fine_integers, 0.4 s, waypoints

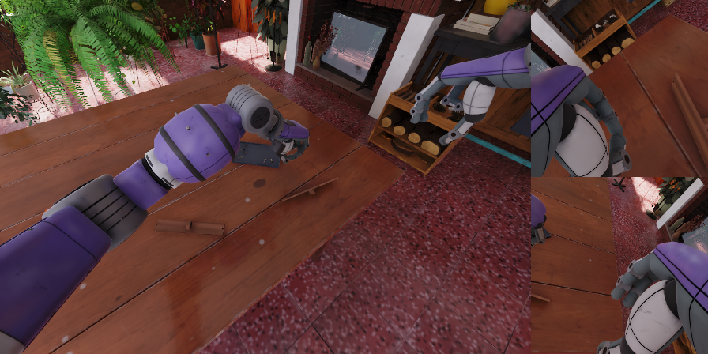R 485 -300 253, 0 0 -100, 98 21 0, 48, tips 15 15 124, 24 78 125, 6 78 125, -10 40 66. L 582 -79 76, 4 -6 -100, -59 81 -7, 0, tips 18 -41 105, 19 -54 107, 7 -45 63, -10 -43 56. Base. Head -1 50. Camera 183 -1 478, 64 -1 -77, -1 -100 0
48475,-29993,25296,19760,24408,9,4775,1507,1534,12412,2383,7825,12514,640,7794,12471,-988,4016,6566,58201,-7883,7643,-9630,29677,-1009,0,1784,-4063,10546,1935,-5354,10700,655,-4503,6252,-1010,-4313,5556,0,0,0,-102,8729

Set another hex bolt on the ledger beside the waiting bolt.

48472,-29979,25285,19756,24402,14,4650,1511,1578,12412,2382,7840,12515,638,7797,12467,-990,3994,6550,58200,-7872,7653,-9685,29636,-1055,0,1759,-4333,10386,1996,-4992,10482,656,-4427,6321,-1008,-4278,5587,-2459,5748,764,-125,8728
